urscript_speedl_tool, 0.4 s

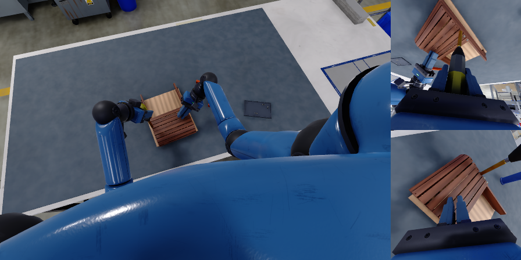R -70 800 399, -57 74 -36, -82 -55 18, 10. L -210 669 351, 25 85 47, -88 0 48, 38. Base. Camera 880, 0 93 37, 100 0 0

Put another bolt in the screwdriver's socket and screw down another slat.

speedl(in_tool([-0.001, -0.001, 0.002, 0.00, 0.00, 0.00]), a=5) # right
rq_move(226) # right
speedl(in_tool([-0.005, 0.000, -0.006, 0.00, 0.00, 0.00]), a=5) # left
rq_move(179) # left
set_base([0.000, 0.000, 0.000])
